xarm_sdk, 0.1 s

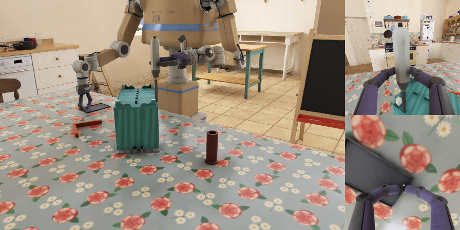R 440 -286 10, 1 1 -100, 90 44 1, 10, tips 0 -13 130, 0 13 131. L 517 317 329, 98 -20 -3, -20 -98 0, 23, tips 0 20 145, 0 -19 146. Base. Camera 1268 1015 494, -72 -61 -33, -64 77 -1
right.set_servo_cartesian([440.5, -286.1, 10.5, 179.6, -0.2, 116.4])
right.set_gripper_position(66)
right.move_thumb(0.0, -13.3, 130.3)
right.move_index(0.0, 13.0, 130.9)
left.set_servo_cartesian([516.8, 316.6, 328.8, -175.1, -88.3, -16.4])
left.set_gripper_position(156)
left.move_thumb(0.0, 20.5, 145.2)
left.move_index(0.0, -19.3, 146.0)
base.move(0.0, 0.0, 0.0)

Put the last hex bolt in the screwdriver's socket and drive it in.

right.set_servo_cartesian([440.8, -286.1, 10.6, 179.6, -0.1, 116.4])
right.set_gripper_position(67)
right.move_thumb(0.0, -14.1, 130.6)
right.move_index(0.0, 13.2, 130.9)
left.set_servo_cartesian([517.2, 316.1, 323.3, -177.6, -87.7, -14.0])
left.set_gripper_position(57)
left.move_thumb(0.0, -6.4, 132.3)
left.move_index(0.0, 18.5, 125.3)
